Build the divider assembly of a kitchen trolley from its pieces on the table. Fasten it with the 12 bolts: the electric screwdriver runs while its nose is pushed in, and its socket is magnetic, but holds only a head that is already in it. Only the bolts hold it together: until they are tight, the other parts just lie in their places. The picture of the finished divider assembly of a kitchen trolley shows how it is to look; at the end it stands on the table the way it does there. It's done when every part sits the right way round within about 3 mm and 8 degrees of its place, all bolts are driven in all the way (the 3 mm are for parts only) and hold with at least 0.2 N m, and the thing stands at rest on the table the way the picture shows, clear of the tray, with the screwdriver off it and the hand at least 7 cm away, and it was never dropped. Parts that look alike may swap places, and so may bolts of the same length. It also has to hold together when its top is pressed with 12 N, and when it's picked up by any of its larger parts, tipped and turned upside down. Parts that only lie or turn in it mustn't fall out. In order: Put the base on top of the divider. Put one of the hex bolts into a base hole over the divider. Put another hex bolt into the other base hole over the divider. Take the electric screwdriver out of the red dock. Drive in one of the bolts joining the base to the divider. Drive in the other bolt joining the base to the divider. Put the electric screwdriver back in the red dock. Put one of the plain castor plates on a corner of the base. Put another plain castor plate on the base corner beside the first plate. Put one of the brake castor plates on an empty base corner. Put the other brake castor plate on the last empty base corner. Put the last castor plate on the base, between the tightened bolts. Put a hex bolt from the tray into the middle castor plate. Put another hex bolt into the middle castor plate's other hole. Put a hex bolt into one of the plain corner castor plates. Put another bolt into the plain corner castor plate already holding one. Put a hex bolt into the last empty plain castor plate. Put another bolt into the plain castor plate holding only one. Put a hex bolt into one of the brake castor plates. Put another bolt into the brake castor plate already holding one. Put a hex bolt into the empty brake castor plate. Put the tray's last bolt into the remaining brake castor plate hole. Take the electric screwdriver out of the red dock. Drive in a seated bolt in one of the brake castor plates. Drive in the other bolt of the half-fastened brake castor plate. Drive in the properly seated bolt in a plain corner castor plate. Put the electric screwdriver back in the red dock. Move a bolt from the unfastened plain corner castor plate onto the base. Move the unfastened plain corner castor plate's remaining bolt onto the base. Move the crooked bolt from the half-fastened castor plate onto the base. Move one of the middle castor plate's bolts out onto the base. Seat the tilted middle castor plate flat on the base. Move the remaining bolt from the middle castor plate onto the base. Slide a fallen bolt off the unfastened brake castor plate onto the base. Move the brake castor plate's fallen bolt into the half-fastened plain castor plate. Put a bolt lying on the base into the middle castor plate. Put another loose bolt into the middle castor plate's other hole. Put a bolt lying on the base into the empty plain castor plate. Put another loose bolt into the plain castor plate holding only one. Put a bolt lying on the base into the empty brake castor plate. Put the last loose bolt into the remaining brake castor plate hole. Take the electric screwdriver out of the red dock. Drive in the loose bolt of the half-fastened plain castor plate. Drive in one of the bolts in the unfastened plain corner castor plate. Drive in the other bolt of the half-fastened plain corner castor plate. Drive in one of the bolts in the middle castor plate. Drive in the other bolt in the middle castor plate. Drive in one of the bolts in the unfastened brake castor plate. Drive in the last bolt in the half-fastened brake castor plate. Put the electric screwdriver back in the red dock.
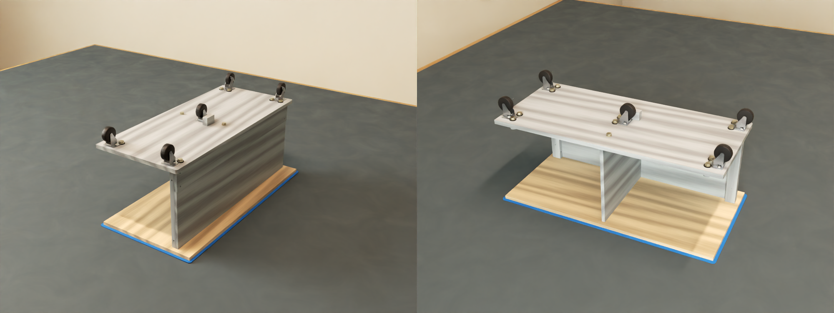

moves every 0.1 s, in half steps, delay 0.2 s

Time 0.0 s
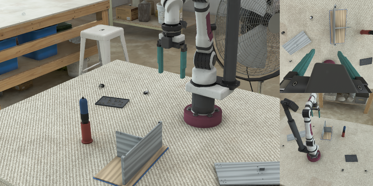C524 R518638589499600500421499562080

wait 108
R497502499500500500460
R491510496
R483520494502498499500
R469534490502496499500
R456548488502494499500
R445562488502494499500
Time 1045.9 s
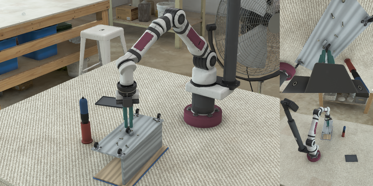C524 R479688590499599510400499497007

hold
hold
hold
hold
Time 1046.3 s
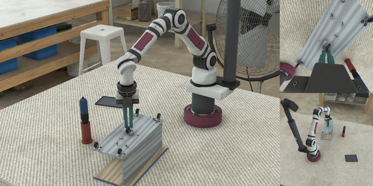C524 R479688590499599510400499497007

hold
hold
hold
hold
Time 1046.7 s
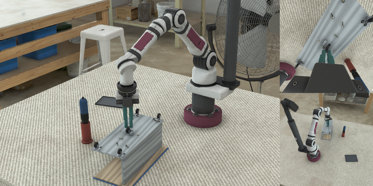C524 R479688590499599510400499497007

hold
hold
hold
hold
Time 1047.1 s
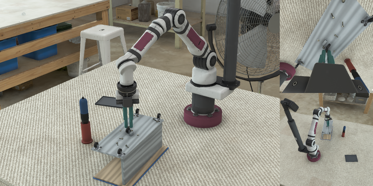C524 R479688590499599510400499497007

hold
hold
hold
hold
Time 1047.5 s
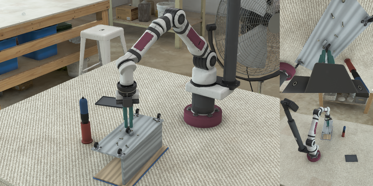C524 R479688590499599510400499497007

hold
hold
hold
hold
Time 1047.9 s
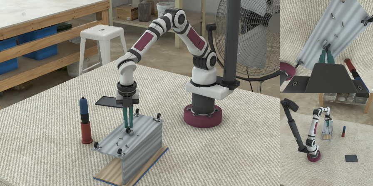C524 R479688590499599510400499497007

hold
hold
hold
hold
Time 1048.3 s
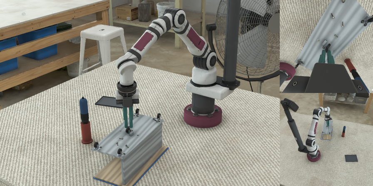C524 R479688590499599510400499497007

hold
R498498501500500500497
R498494501
R499490503
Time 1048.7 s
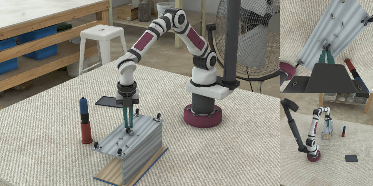C524 R479688590499599510400499497007

R504484507505498501506
R510482510517494502500
R518484515531490501500
R525490520543484503500
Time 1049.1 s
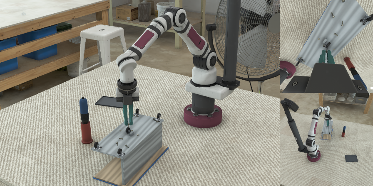C524 R479685591498599513400498496006

R532496523554482506500
R536500523562480508500
R541502523566480510500
R542504520568480514500
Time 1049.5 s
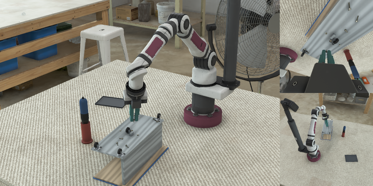C524 R484684596491590544401498484006

R542506517566482515500
R539508515559484514500
R534512511547486514500
R526516506536490510500
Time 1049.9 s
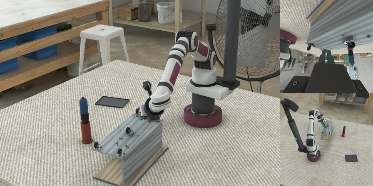C524 R493684600474559577405498469006

R515522503522494506500
R505524501
R501520502503498501500
R500514500
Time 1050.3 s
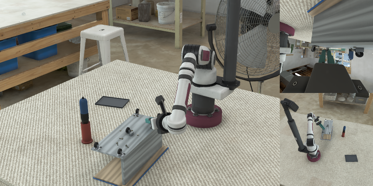C524 R497688601465538586407499463006

hold
R500502500
hold
hold
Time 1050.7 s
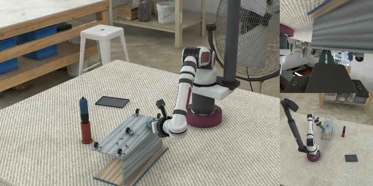C524 R498691601465538586408500462006

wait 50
R500500500500500500514
R500500500500500500507
hold
R500500500500500500497
R500500500500500500497
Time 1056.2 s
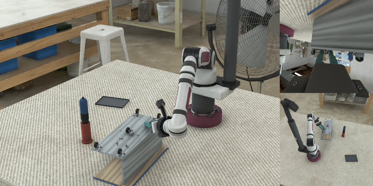C524 R498691601465538586407500462020

hold
hold
R500498500
R500492500
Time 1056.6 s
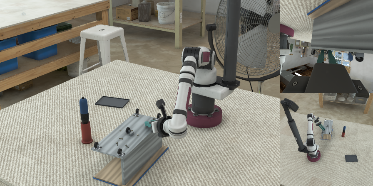C524 R498691601465538586407500462013

R497484499
R494476497497496499537
R489468493491490496500
R482464489483486494500
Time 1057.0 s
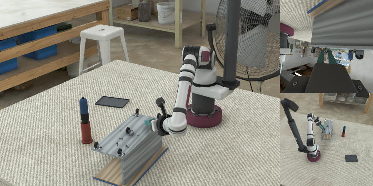C524 R497688601465538585408500462013

R474464487471482486500
R470470485460478484500
R472482484451478482500
R471492482445482481500
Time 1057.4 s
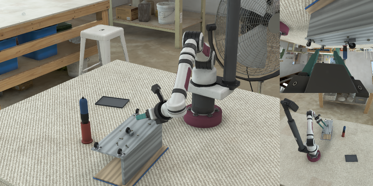C524 R493681599459554573413499452050

R469502479444484479500
R467508475448488477500
R466510473452494472500
R466510473458496467500
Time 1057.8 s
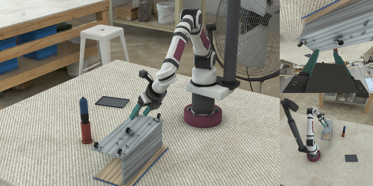C524 R487680594462583542419491442050

R468508477467496466500
R473506481476494470500
R483506487485494478500
R491504492490496487500
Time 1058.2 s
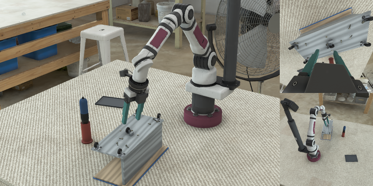C524 R480682589483597516419495442050

hold
R499502498499500498500
hold
hold
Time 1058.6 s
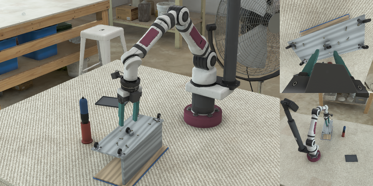C524 R479683587491599511420499440050

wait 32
R501498502500502500500
R499498503500508500500
R499498503500518500500
R501498502497532499500
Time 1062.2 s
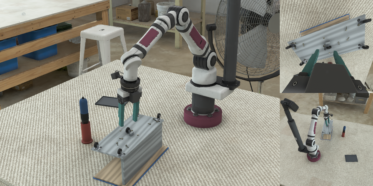C524 R479683587491599511419499441050

R501496502497544499500
R501496502497554499500
R501496502497560499500
R503498501497562499500
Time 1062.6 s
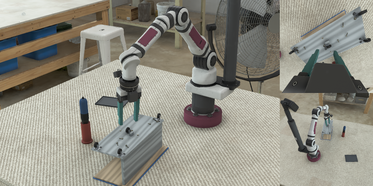C524 R478682588494599511409499460050

R502498499497562499500
R503500498499564498500
R503500498499564498500
R503500498499562498500
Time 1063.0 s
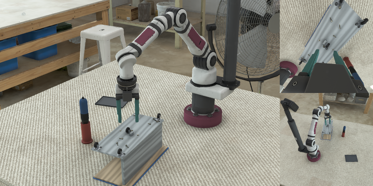C524 R479682588499599510400499504050

R504500500499562498500
R504500500501564497500
R502500499502564499500
R501502497502562499500
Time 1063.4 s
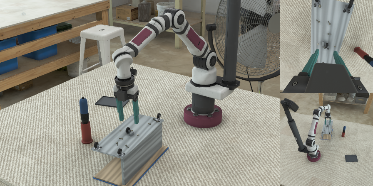C524 R479682588505600509413500549050

R501504497502558496500
R499506498502550496500
R499504498502540499500
R499502498502528499500
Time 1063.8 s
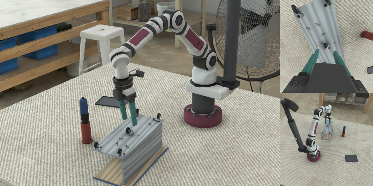C524 R479682588510599507443500582050

R500502500502514499500
R500502500500506500500
hold
hold
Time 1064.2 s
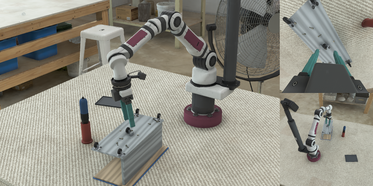C524 R479683588512599506462499593050

hold
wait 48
R500500500500496500472
R499498498501490502500
R498498497499482503500
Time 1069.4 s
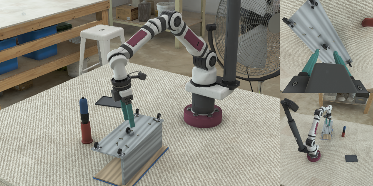C524 R479683588512599505463500593050

R496500493500470504500
R493500492501458506500
R492498491502448508500
R492498491504446507500
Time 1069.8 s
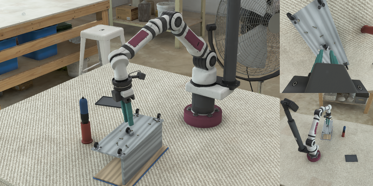C524 R479683587509599507447498585022

R492500491504452507500
R493500492503462505500
R496498493502474503500
R498498497501484502500
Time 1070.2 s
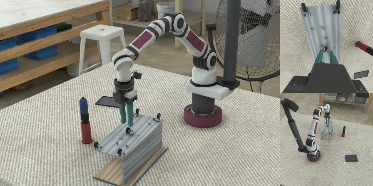C524 R477682585500599512421493560022

hold
R500500500
hold
hold
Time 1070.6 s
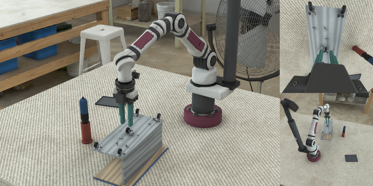C524 R477682584498599512415492552022

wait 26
R500502500
R500506500
R500512500500500500495
R500516500
R500518500
R500518500
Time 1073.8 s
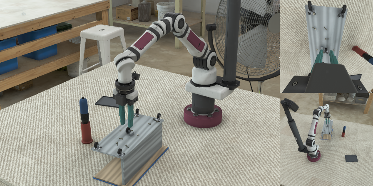C524 R477683584498599512415492552022

R501516502
R500514500
R500510500
R500506500
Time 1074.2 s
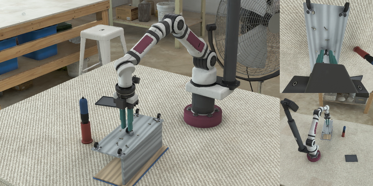C524 R477687584498599512415492552017

hold
hold
R500500500500500500483
hold
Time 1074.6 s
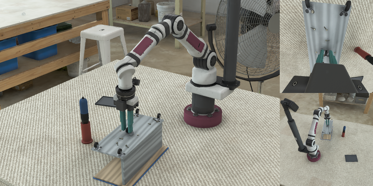C524 R477689584498599512415492552017

hold
hold
hold
hold
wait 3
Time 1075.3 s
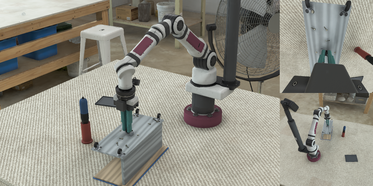C524 R477689584498599512415492552009

hold
hold
hold
hold
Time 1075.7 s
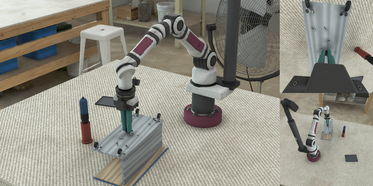C524 R477689584498599512415492552009

hold
hold
hold
hold
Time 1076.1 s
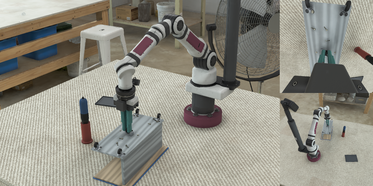C524 R477689584498599512415492552009

hold
hold
hold
hold
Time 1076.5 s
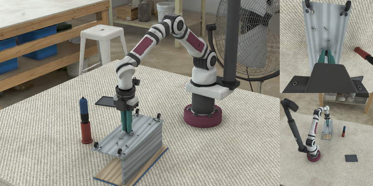C524 R477689584498599512415492552009

hold
hold
hold
hold
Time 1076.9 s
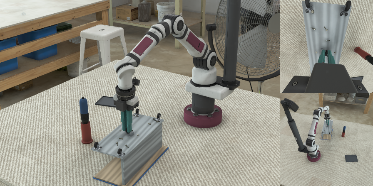C524 R477689584498599512415492552009

hold
hold
hold
hold
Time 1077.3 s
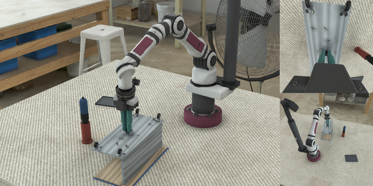C524 R477689584498599512415492552009

hold
hold
hold
hold
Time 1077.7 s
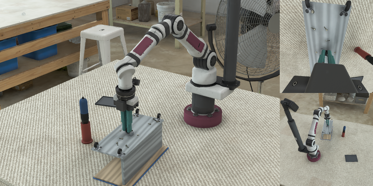C524 R477689584498599512415492552009

hold
hold
hold
hold
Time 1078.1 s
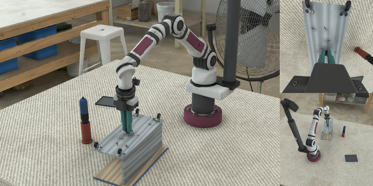C524 R477689584498599512415492552009

hold
hold
hold
hold
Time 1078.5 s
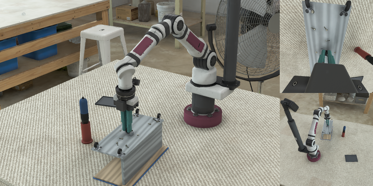C524 R477689584498599512415492552009

hold
hold
R500498500
R500494500
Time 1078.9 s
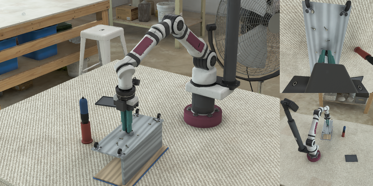C524 R477689584498599512415492552009

R500494500498500501500
R500494500497500502500
R500494500492500502500
R500496500489500502500
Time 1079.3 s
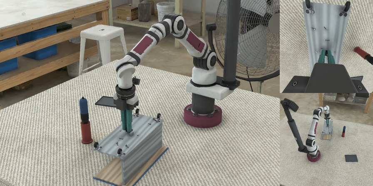C524 R477688584498599512415492552009

R500496500488498503500
R500496500488498503500
R500496500488498503500
R501496502489500504500
